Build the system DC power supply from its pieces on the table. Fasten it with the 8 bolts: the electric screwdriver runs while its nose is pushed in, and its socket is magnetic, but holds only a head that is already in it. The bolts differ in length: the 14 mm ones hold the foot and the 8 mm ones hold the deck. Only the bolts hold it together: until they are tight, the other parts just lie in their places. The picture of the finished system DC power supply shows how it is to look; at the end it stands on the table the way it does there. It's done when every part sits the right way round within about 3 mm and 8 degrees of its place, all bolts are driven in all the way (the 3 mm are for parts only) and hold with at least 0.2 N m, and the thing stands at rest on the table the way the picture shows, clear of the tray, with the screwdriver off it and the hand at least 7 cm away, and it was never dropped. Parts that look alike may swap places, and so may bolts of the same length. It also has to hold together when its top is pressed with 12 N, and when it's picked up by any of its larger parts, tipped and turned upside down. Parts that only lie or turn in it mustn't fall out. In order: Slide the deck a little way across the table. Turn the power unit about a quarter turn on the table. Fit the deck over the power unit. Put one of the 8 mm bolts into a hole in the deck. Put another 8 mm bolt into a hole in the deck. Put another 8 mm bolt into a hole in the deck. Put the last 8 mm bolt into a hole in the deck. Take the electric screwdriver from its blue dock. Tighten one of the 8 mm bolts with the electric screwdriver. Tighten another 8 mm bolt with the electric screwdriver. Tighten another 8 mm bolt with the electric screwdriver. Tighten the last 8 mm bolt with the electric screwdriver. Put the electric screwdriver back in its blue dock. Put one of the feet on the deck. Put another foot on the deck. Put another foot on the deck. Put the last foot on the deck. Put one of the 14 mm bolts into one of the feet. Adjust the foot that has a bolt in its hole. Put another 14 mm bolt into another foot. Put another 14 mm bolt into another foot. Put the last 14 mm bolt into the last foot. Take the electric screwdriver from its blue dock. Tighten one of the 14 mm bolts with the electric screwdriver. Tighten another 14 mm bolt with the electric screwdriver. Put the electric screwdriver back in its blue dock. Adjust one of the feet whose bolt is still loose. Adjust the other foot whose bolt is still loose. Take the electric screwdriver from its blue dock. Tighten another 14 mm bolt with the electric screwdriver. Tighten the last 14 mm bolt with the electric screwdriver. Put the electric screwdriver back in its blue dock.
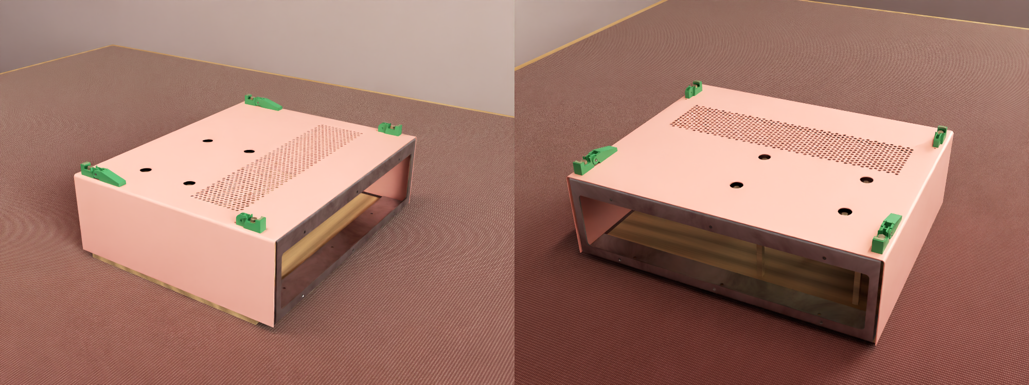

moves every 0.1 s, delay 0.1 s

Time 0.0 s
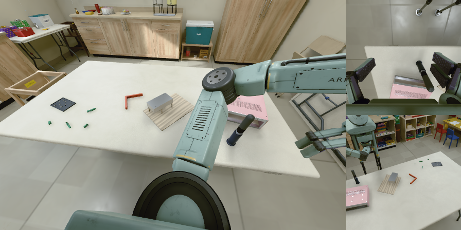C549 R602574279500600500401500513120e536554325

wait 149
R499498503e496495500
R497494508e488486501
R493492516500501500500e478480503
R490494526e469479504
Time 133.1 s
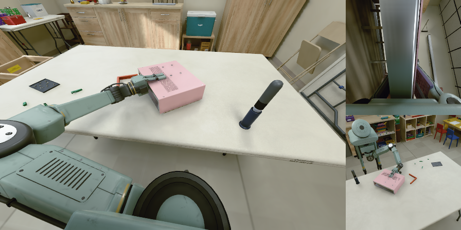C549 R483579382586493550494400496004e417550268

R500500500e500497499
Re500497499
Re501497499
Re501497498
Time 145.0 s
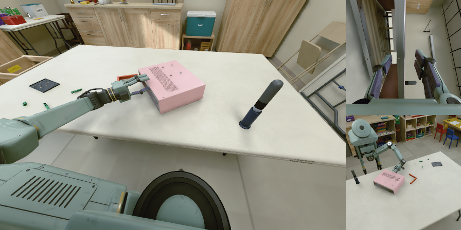C549 R461580369586497551498400498054e415546254

R485486492
R492488495
R497493498
hold
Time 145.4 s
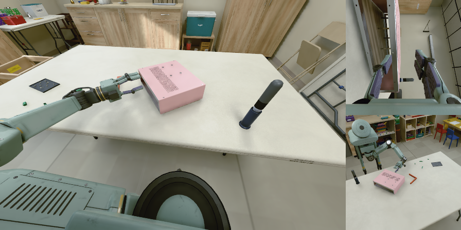C549 R455575366586498551498400498054e416543251

hold
hold
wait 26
R500499500
R500495500
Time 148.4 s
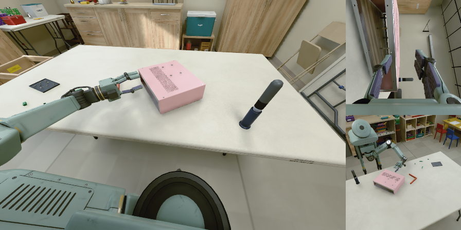C549 R455575366586497551498400498054e416543252

R500488500e499491500
R500483500e498483501
R499478500e498477501
R500475500e499474501
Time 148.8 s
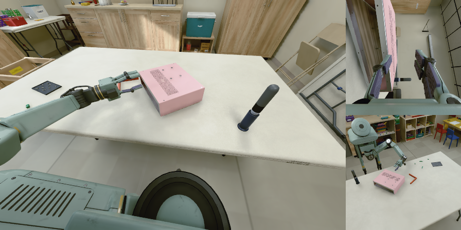C549 R455574366586497551498400498054e416543251

R500471500e499470501
R500467500e498467501
R500466500e497465501
R500466500e495464501
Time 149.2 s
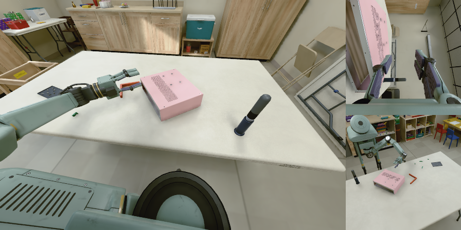C549 R455570366586497551498400498054e417540252

R500501500
hold
hold
hold
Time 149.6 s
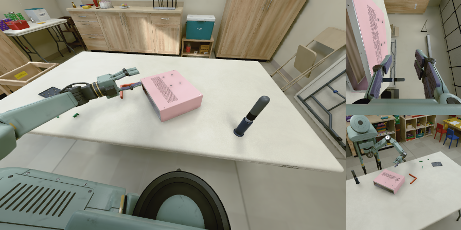C549 R455570366586497551498400498054e417540251

hold
R500500500
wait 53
R500500500
hold
Re497495502
hold
R500501500e495493503
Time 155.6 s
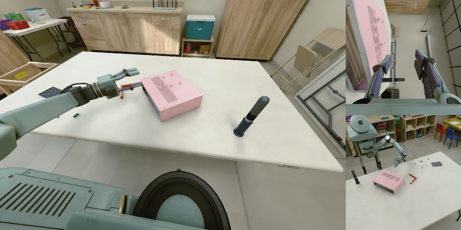C549 R455572366586497551498400498054e417541252

Re495492503
Re495490504
Re495491504
Re496491504
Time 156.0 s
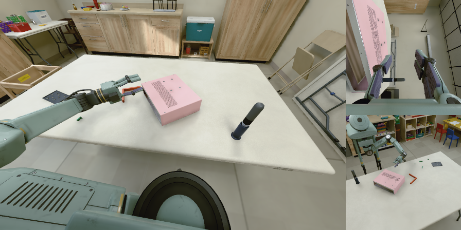C549 R455581366586497551498400498054e415546253

hold
Re497493503
Re497491503
hold
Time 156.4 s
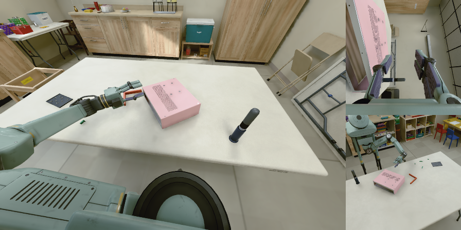C549 R455588366586497551498400498054e414550254

R500500500e497495502
hold
hold
hold
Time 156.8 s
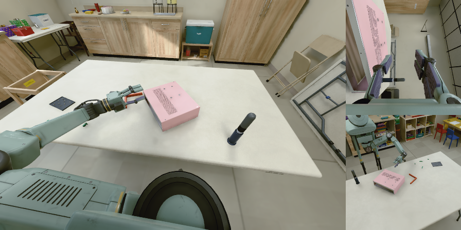C549 R455593366586497551498400498054e413554255

hold
hold
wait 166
R500500501
R499499506502498501500
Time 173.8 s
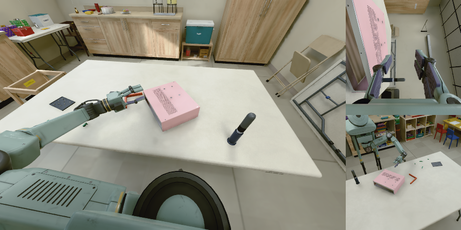C549 R455593366586497551498400498054e413553255

R498497515505495503500
R497495525508492506500e501499507
R496493533511489509500
R494491540513487511500e503499512
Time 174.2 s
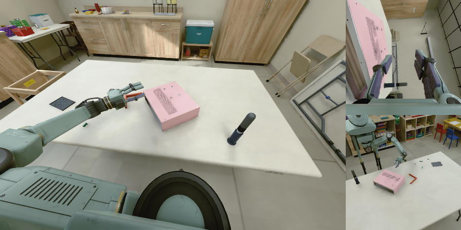C549 R454591374582498558505401489054e414554258

R492489547514484513500
R489488551514482516500e504498516
R487487552514480519500e504496518
R486488554513479521500e505498518
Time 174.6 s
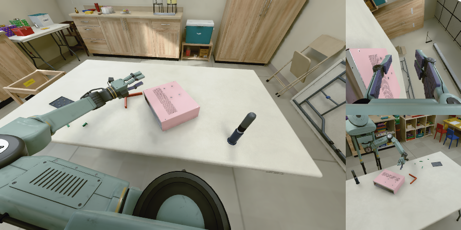C549 R450586395566500575531409473054e415553266

R485490554510478523500
R485492550507479525500e506500520
R486494544503480526500
R489497539499482527500e508500521
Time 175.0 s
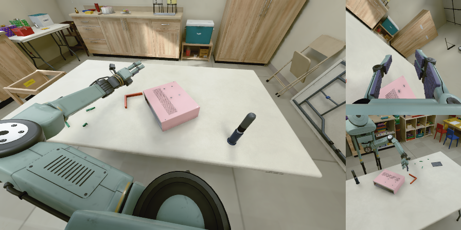C549 R444582418539508592568430477054e418554275

R492503532495485526500
R497506525492489526500e509501520
R500508519489492525500e509502520
R505512513486495523500e510503519
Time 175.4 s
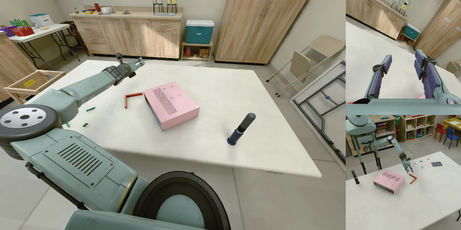C549 R441584431515526595592462496054e423552285

R509513507485499521500e509503518
R512513502485502519500e509501516
R514512498486504516500e509499514
R515511495486505513500e509499513
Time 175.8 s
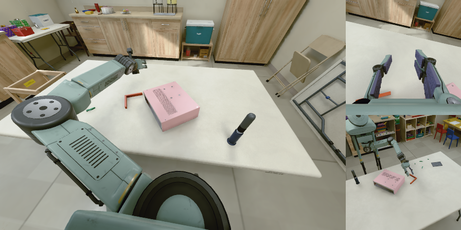C549 R445589433503549587600491501054e427553292

R515509494487506511500
R513507494490506509500e507499509
R511505495492505506500
R506504497495503503500
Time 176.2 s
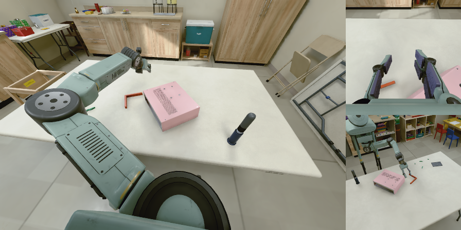C549 R451592430502564577600506493054e430552296

R503501499
hold
hold
hold
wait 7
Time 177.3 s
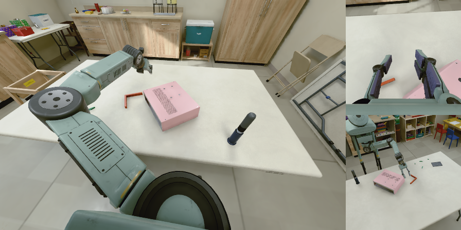C549 R453593430502566575599508491054e430552296

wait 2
R501500499499501501504
R504496497498503501500
R508492494496506500515
R514494487493510501500
R520497480491514502517
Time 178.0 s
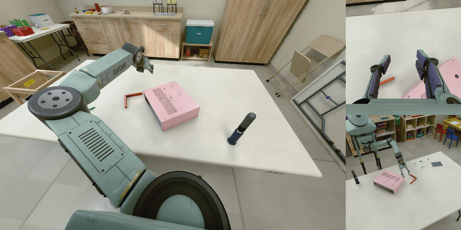C549 R455591428506569572598508483068e430551296

R526499476489516503500
R529500474488517504518
R532502473488519504500
R532504473487520504518
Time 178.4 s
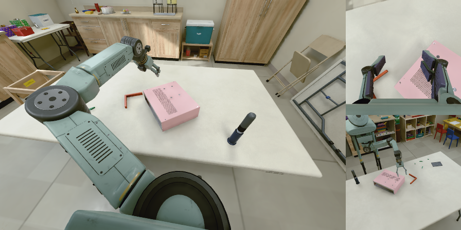C549 R467590417518580556591508459091e431550296

R531510473487520505500
R529516473486521507515
R525525477487522508500
R521533481487522509509
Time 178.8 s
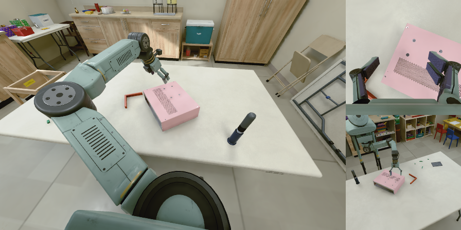C549 R480595406525591533573505431113e435551302

R516535484489519508500
R511530488492515507503
R507523491494511505500
R505515495496507503500
